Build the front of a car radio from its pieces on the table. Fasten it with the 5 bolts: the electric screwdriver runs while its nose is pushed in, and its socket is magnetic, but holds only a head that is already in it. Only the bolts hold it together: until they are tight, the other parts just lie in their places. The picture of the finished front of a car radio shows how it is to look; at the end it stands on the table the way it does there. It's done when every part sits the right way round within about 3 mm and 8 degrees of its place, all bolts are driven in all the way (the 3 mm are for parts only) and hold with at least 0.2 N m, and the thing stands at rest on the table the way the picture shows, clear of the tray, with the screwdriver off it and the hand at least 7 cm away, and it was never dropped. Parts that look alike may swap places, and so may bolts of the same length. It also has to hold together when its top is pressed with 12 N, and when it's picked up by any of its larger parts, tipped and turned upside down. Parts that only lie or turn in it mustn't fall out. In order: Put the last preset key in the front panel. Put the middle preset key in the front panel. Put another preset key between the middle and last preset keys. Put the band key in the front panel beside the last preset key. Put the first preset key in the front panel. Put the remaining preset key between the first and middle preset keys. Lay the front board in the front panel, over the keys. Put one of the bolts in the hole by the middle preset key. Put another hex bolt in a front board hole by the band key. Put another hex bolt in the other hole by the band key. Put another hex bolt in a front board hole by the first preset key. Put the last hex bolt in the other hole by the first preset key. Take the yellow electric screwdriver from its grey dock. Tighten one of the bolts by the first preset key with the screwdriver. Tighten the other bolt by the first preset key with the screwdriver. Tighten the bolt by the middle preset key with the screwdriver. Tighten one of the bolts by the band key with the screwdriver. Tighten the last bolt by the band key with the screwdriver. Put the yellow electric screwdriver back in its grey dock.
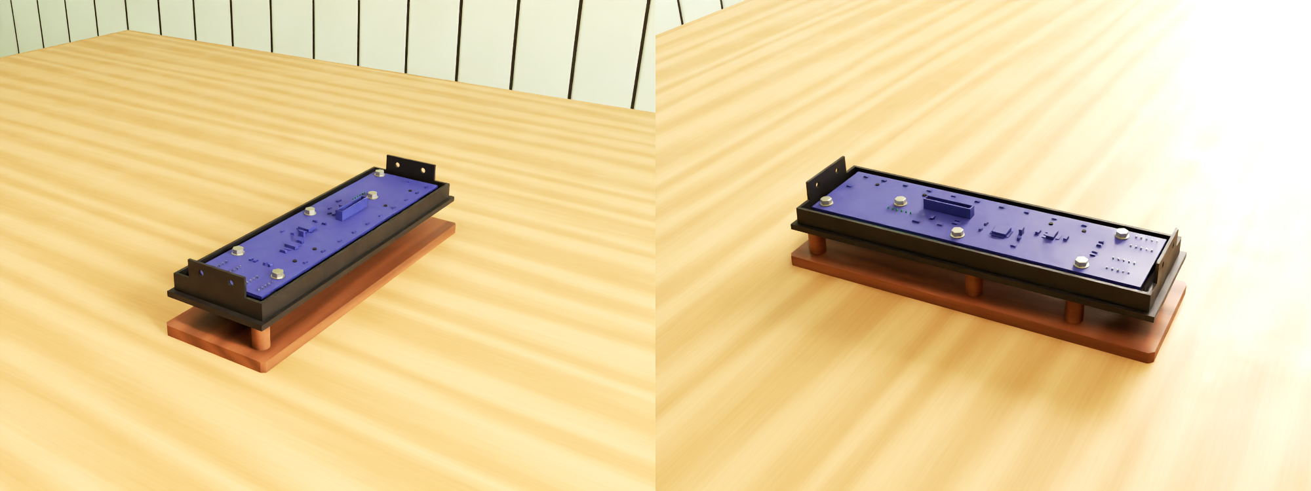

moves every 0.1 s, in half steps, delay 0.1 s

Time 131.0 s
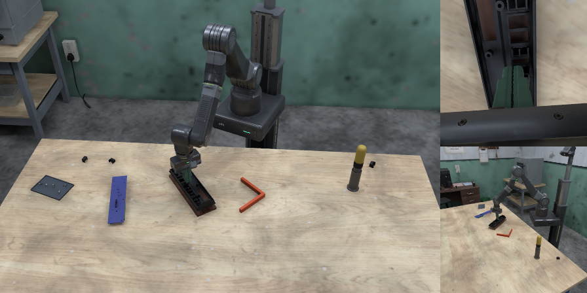C540 R466826590501600501413502451001e500692632

R501508502
R501506502
R500506503
R500506503
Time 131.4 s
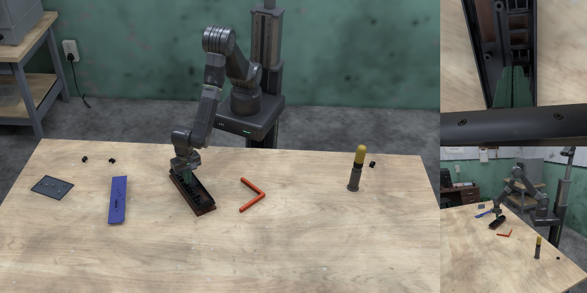C540 R466828590501600501413502451001e500693631

R500506503
R501506502
R501506502
R500506500
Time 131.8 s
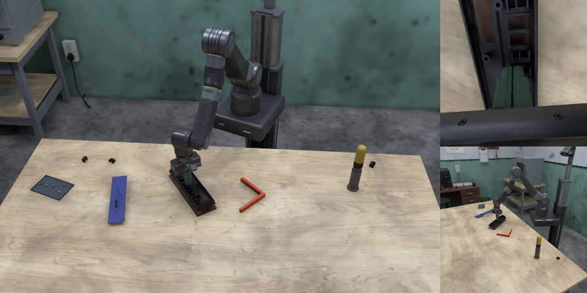C540 R466829590501600501413502451001e499694630

R500506500
R501506502
hold
hold
